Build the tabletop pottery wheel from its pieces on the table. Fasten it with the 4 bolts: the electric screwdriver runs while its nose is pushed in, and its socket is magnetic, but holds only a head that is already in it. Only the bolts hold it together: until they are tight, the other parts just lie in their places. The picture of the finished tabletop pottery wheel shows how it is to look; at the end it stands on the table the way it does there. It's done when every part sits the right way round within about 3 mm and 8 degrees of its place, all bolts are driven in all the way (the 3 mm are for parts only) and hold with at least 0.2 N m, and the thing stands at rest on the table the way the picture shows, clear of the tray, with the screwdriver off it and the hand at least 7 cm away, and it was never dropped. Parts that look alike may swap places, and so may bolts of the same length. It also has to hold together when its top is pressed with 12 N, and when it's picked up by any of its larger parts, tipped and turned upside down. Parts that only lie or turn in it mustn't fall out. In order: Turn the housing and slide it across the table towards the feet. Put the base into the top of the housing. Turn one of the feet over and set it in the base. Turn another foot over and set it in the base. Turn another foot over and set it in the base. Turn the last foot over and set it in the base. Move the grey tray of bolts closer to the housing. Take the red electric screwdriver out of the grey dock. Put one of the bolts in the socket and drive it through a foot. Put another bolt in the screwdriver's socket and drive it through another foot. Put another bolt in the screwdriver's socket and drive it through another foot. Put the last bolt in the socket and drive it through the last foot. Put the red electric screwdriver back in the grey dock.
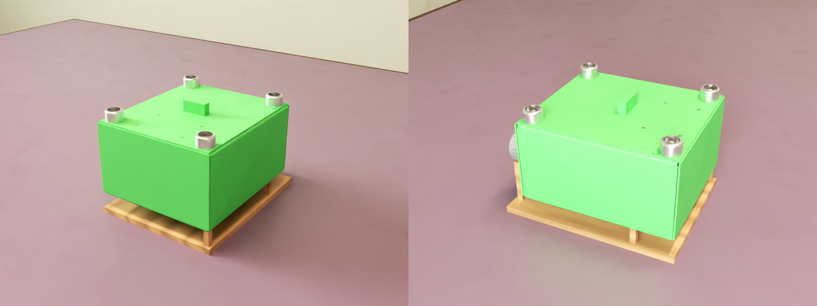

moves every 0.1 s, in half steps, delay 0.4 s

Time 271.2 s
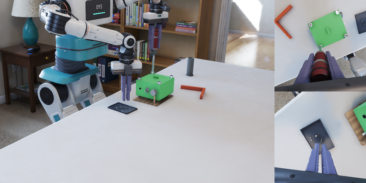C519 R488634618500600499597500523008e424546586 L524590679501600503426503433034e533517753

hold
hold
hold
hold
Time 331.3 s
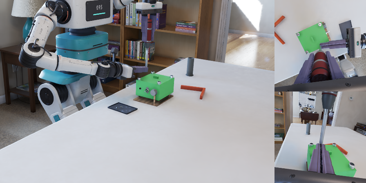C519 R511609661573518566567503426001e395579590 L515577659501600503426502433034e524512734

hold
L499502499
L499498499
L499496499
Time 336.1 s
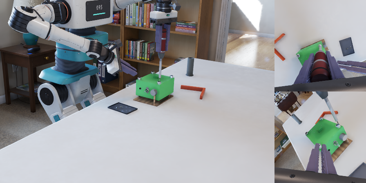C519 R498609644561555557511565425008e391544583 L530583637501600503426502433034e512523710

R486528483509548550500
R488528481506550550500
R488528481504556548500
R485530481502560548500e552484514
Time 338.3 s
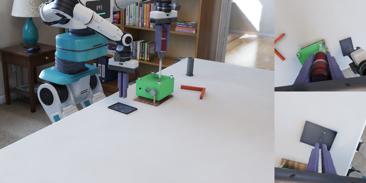C519 R487634625502600502412501547008e430530591 L530583637501600503426502433034e512523710

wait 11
L500498503
L500500503
L500502503
L497504503
L497504503
L498506504
L500506503
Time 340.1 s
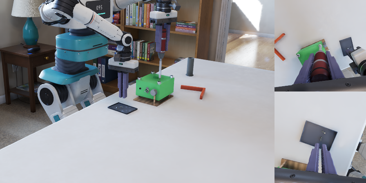C519 R487634625502600502412501547008e430530591 L530583637501600503426502433034e513523711

hold
L500500500
hold
hold
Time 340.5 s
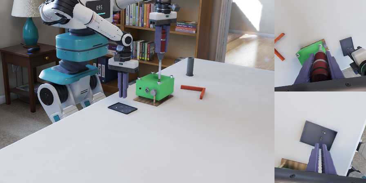C519 R487634625502600502412501547008e430530591 L530585638501600503426502433034e514523712

hold
L500500500
hold
L500502503
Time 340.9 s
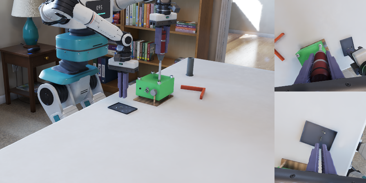C519 R487634625502600502412501547008e430530591 L530586638501600503426502433034e514523712

L499502501
L500502500
hold
L499500499
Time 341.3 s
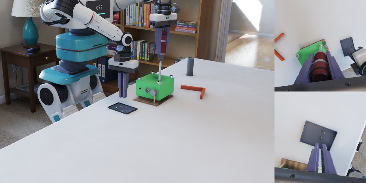C519 R487634625502600502412501547008e430530591 L530586638501600503426502433034e514523712

hold
hold
L499500501
hold
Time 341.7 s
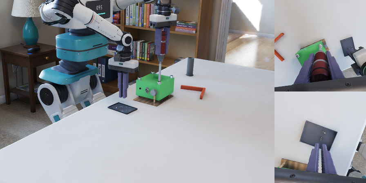C519 R487634625502600502412501547008e430530591 L530587638501600503426502433034e514524712

hold
hold
L499500499
hold
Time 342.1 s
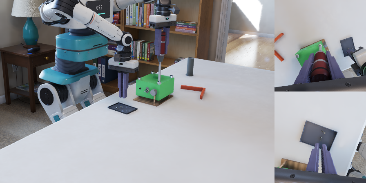C519 R487634625502600502412501547008e430530591 L529587638501600503426502433034e514524712

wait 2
L499500501
L499502501
L500502500
L500502500
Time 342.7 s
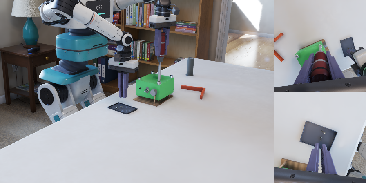C519 R487634625502600502412501547008e430530591 L529588638501600503426502433034e514524712

L499504501
L499504501
L500506500
L499506499
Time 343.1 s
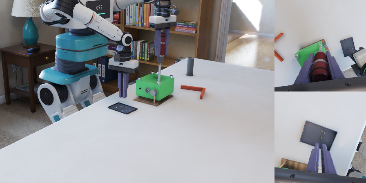C519 R487634625502600502412501547008e430530591 L529589638501600503426502433034e515524712

L499506499
hold
L501506499
L503506500
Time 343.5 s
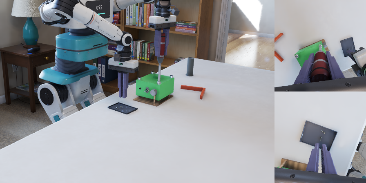C519 R487634625502600502412501547008e430530591 L529589638501600503426502433034e515524712

L501506501
hold
L500506503
L499506501
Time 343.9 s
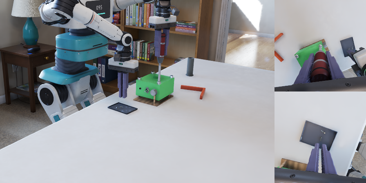C519 R487634625502600502412501547008e430530591 L529589638501600503426502433034e515524712

hold
L499506499
L500506497
hold
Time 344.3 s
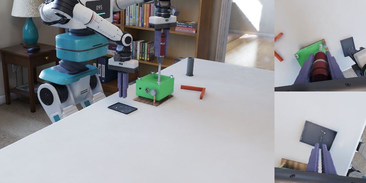C519 R487634625502600502412501547008e430530591 L529589638501600503426502433034e515524712

L501506499
hold
hold
L501508501
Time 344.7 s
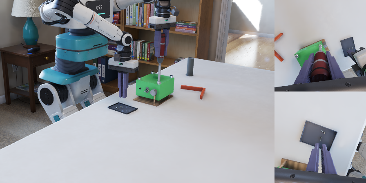C519 R487634625502600502412501547008e430530591 L529589638501600503426503433034e515525712

hold
L501506499
hold
L500508500
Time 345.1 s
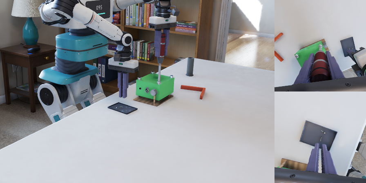C519 R487634625502600502412501547008e430530591 L529589638501600503426502433034e515525712

hold
hold
hold
hold
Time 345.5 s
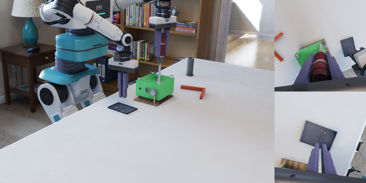C519 R487634625502600502412501547008e430530591 L529589638501600503426502433034e515525712

hold
L501508499
hold
L500508500
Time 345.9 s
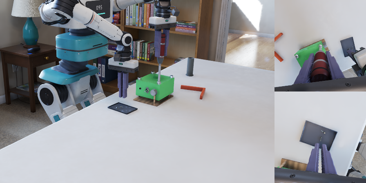C519 R487634625502600502412501547008e430530591 L529589638501600503426502433034e515525712

L500508500
hold
hold
hold
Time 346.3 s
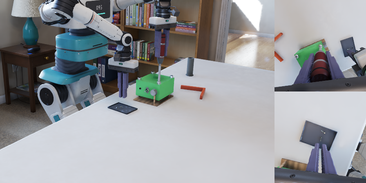C519 R487634625502600502412501547008e430530591 L529590638501600503426502433034e515525712

L501508499
hold
L501508499
hold
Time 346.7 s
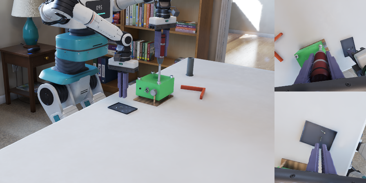C519 R487634625502600502412501547008e430530591 L529590638501600503426502433034e515525712

hold
hold
hold
hold
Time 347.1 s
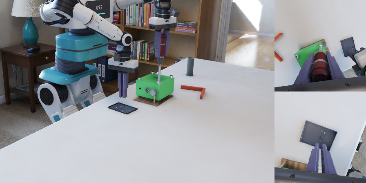C519 R487634625502600502412501547008e430530591 L529590638500600503426502433034e515525712

hold
hold
hold
hold
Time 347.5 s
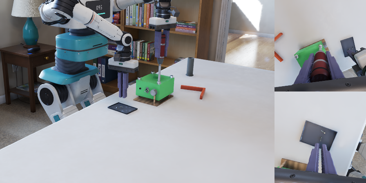C519 R487634625502600502412501547008e430530591 L529590638500600503426502433034e515525712

hold
hold
hold
L501508499
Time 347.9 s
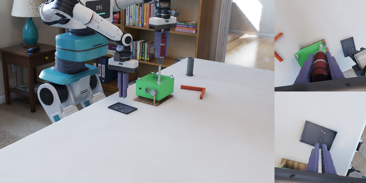C519 R487634625502600502412501547008e430530591 L529590638500600503426502433034e515525712

hold
hold
hold
hold
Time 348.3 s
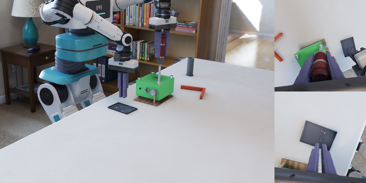C519 R487634625502600502412501547008e430530591 L529590638500600503426502433034e515525712

hold
L500506500
hold
hold
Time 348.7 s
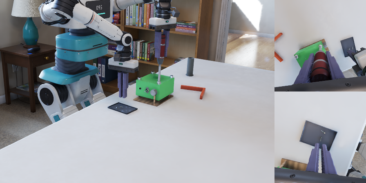C519 R487634625502600502412501547008e430530591 L529590638500600503426502433034e515525712

L501508499
hold
hold
hold
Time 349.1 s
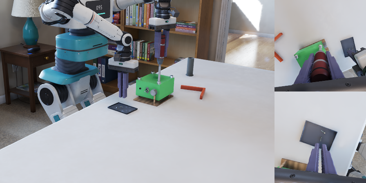C519 R487634625502600502412501547008e430530591 L529590638501600503426502433034e515525712

hold
hold
hold
hold
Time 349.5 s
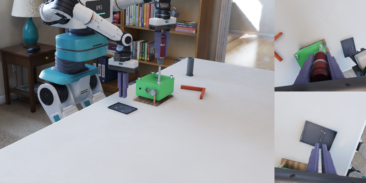C519 R487634625502600502412501547008e430530591 L529591638500600503427502432034e515525712

hold
hold
hold
hold
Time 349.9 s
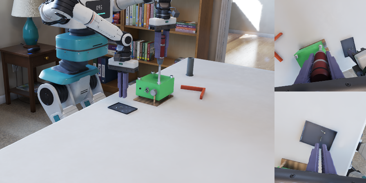C519 R487634625502600502412501547008e430530591 L529591638501600503426502433034e515525712

hold
hold
hold
hold
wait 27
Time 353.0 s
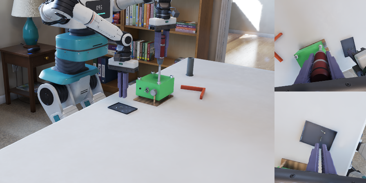C519 R487634625502600502412501547008e430530591 L529591638501600503426502433034e515525712

hold
hold
hold
hold
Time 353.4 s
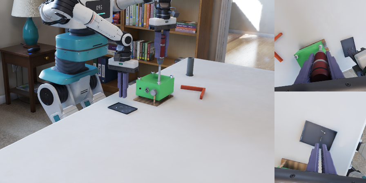C519 R487634625502600502412501547008e430530591 L529591638501600503426502433034e515525712

hold
hold
hold
hold
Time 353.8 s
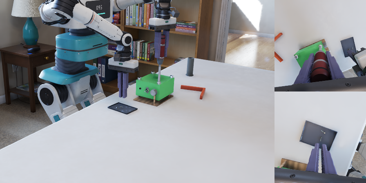C519 R487634625502600502412501547008e430530591 L529591638501600503426502433034e515525712

hold
hold
hold
hold
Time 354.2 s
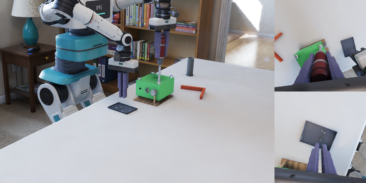C519 R487634625502600502412501547008e430530591 L529591638501600503426502433034e515525712

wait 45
R499504499500498500500 L500502500
R500512497 L499500499
R500520497500498500500e500524494 L499494499
R499528496e497538491 L499486499
R496532496500498500500 L499476499
R496530498 L500464500
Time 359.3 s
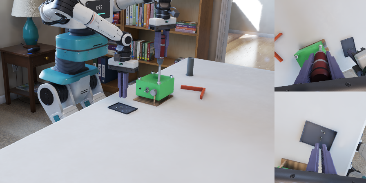C519 R486634625502600502411501546008e430531591 L529590638501600503426502433034e515525712

R499524501500498500500 L501470501
R501520501 L501478501
R501514501 L499482501
R500510500 L499486501
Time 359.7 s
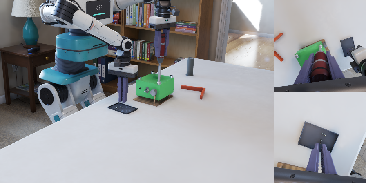C519 R486640624502600502411501545008e430537590 L529587637501600503426502433034e514523712

R500506500 L499492501
R500504500
R500502500
R500502500500500500492
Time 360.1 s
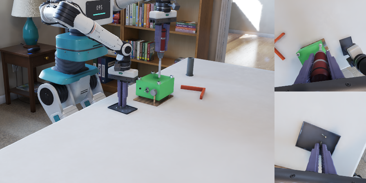C519 R486644625502600502410501544008e432539590 L529582638501600503426502433034e513522712

hold
hold
hold
hold
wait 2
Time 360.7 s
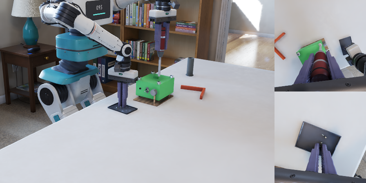C519 R486645625502600502410501544008e432539590 L529582638501600503426502433034e513522712

hold
hold
hold
hold
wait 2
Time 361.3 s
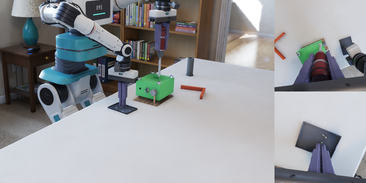C519 R486645625502600502410501544002e432539590 L529582638501600503426502433034e513522712

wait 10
R499494501 L496494507
R499484501 L490488518
R500468500501498499500 L481482532
R503458500501494499500 L473478545
R507454504504484493500 L466474557
R510454510507472487500 L464470564
R511460514512456480500 L465474561
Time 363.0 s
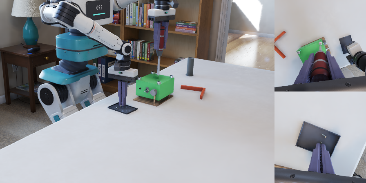C519 R486642625502600502410501544002e431538590 L528581641501600503426503433034e515520714

R515466519515444475500 L470480553e510476546
R516470520512440469500 L478486538
R518470522509436463500 L485490525
R515470522508434459500 L493492513
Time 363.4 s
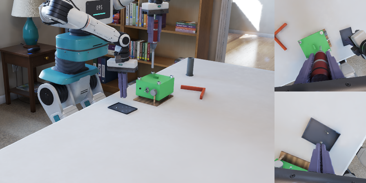C519 R488631627511599509403508523002e422535587 L520575655501600502426502433034e522512730

R515468522507436458500e438518490
R515466522503440453500
R514466523498442452500
R514466523496442449500
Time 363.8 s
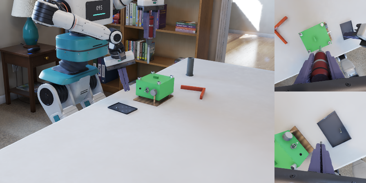C519 R492624632528592526409534478002e409538584 L516573661501600503426502433034e523510736

R515466522493444446500
R515468522490450443500
R516470523487452440500
R516476523484456440500
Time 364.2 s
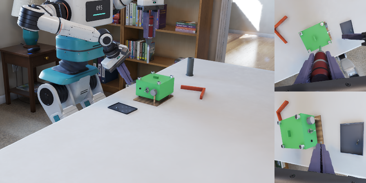C519 R494617637543581540439558446002e399542583 L516573661501600503426502433034e523510736

R518482524484462440500
R516486526483466442500
R516490526482470443500
R518490527480474442500
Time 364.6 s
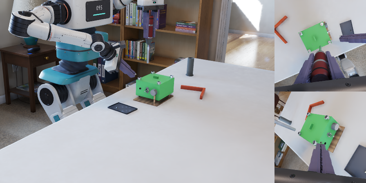C519 R497610642557563553493568427002e390548583 L516573661501600503426502433034e523510736

R519490529479476437500
R518492530479478437500
R518498530479484443500
R522502529483490453500
